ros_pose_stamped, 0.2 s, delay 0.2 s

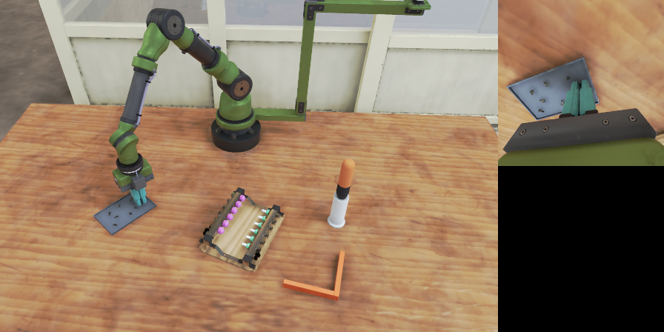R 321 -255 15, 0 0 -100, -63 77 0, 6. Camera 1109 109 884, -74 -4 -68, -6 100 0
pose: {position: {x: 0.3214, y: -0.2548, z: 0.0150}, orientation: {x: 0.336, y: -0.942, z: 0.000, w: 0.000}}
gripper: {position: 0.0061}

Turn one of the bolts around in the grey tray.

pose: {position: {x: 0.3232, y: -0.2556, z: 0.0279}, orientation: {x: 0.303, y: -0.953, z: 0.000, w: 0.000}}
gripper: {position: 0.0002}
